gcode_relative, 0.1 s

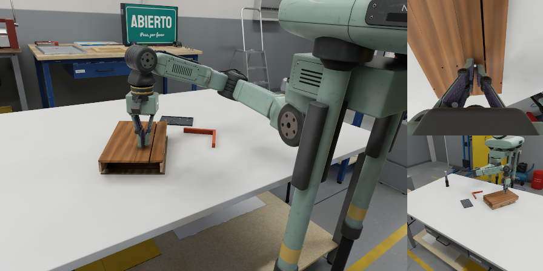R 575 292 88, -1 0 -100, -59 -80 1, 5. Base. Camera -174 598 460, 75 -53 -40, -56 -83 5

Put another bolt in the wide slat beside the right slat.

G91 G1 X0.0 Y0.0 Z0.0 A0.0 B0.0 C0.0 S6.5
